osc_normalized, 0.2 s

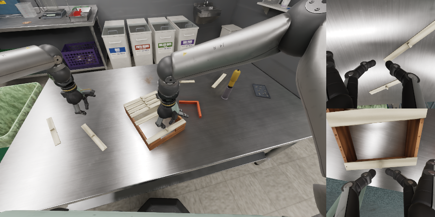R 483 -10 134, 0 -1 -100, 57 -82 1, 21, tips 0 -20 145, 23 101 130, 0 19 146, -23 102 129. L 584 439 110, 0 0 -100, -100 -8 0, 22, tips 0 20 145, 23 -102 129, 0 -19 146, -23 -102 130. Base. Camera 134 4 641, 66 1 -75, 2 -100 0

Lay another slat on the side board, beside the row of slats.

[0.000, 0.000, 0.000, 0.000, 0.000, 0.000, 0.66, 0.000, 0.000, 0.000, 0.000, 0.000, 0.000, 0.000, 0.000, 0.000, 0.000, 0.000, 0.000, -0.080, 0.244, -0.038, -0.006, -0.001, 0.186, 0.66, 0.000, 0.000, 0.000, 0.000, 0.000, 0.000, 0.000, 0.000, 0.000, 0.000, 0.000, 0.000, 0.000, 0.000, 0.000]
